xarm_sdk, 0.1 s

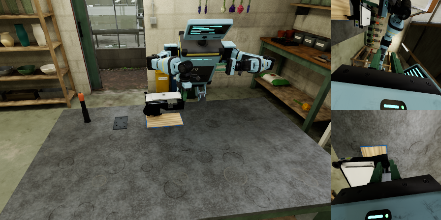R 612 -215 979, 2 0 -100, 97 24 2, 22. L 449 40 1120, 3 -100 0, 0 0 100, 27. Base. Camera 1706 -428 1593, -84 7 -54, 8 100 0
right.set_servo_cartesian([612.1, -215.1, 979.2, 179.1, 0.2, 104.0])
right.set_gripper_position(167)
left.set_servo_cartesian([448.7, 40.0, 1120.1, 90.0, 0.0, 1.5])
left.set_gripper_position(207)
base.move(0.0, 0.0, 0.0)

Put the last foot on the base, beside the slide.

right.set_servo_cartesian([611.9, -215.9, 974.2, 178.7, 0.9, 104.0])
right.set_gripper_position(124)
left.set_servo_cartesian([448.7, 40.0, 1120.1, 90.0, 0.0, 1.4])
base.move(0.0, -0.3, 0.0)
